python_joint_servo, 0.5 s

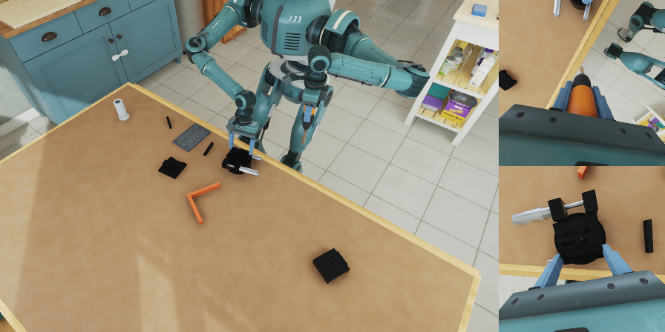R joints 76 3 -99 84 -117 72 69, 458 80 72, 24 9 -97, 30 -95 -1, 74. L joints 95 71 -77 125 -78 104 -15, 350 290 294, 0 0 -100, -94 -34 0, 36. Torso joints 398. Base. Camera 1117 650 1019, -50 -40 -77, -63 78 0
right.servo_j([1.330, 0.056, -1.734, 1.459, -2.041, 1.264, 1.203])
right.gripper.move(0.074)
left.servo_j([1.661, 1.245, -1.347, 2.177, -1.366, 1.808, -0.260])
left.gripper.move(0.036)
torso.move(0.398)
base.move(0.000, 0.000, 0.000)

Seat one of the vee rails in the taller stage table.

right.servo_j([1.323, 0.044, -1.738, 1.440, -2.039, 1.263, 1.197])
right.gripper.move(0.064)
left.servo_j([1.662, 1.244, -1.346, 2.175, -1.364, 1.810, -0.260])
left.gripper.move(0.026)
